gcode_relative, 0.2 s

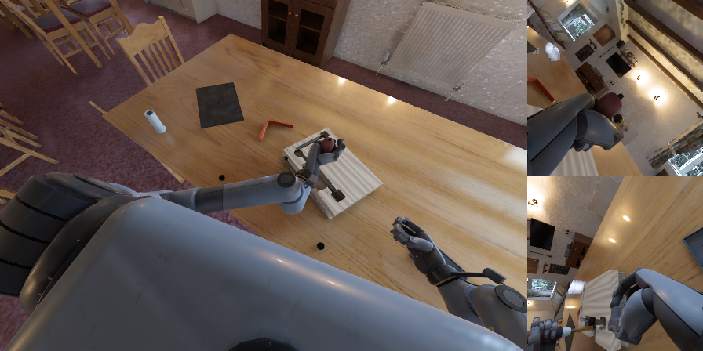R 360 -286 121, 35 94 1, 77 -29 -56, 0, tips 18 39 107, 24 50 109, 6 43 72, -13 41 64. L 493 -84 215, 57 -82 4, -82 -57 -4, 0, tips 38 -59 104, 24 -37 70, 6 -36 69, -12 -33 63. Base. Head 21 62. Camera 110 23 647, 44 17 -88, 36 -93 0

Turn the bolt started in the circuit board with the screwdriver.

T2 G91 G1 X7.0 Y3.8 Z0.0 A-0.3 B-0.2 C7.9 S0.0
T2 M100 (index) 0.0 -1.0 0.0
T2 M100 (middle) 0.0 0.0 0.9
